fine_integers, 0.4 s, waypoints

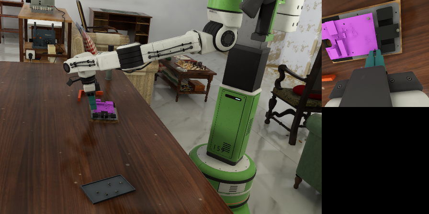R 518 -488 46, -17 15 -97, 68 73 0, 6. Base. Camera 1533 517 629, -79 -49 -36, -56 82 13
51839,-48769,4639,-10759,-27199,-1175,613,0,0,0

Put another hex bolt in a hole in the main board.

51847,-48796,3826,-10794,-27285,-1170,14,26,47,1
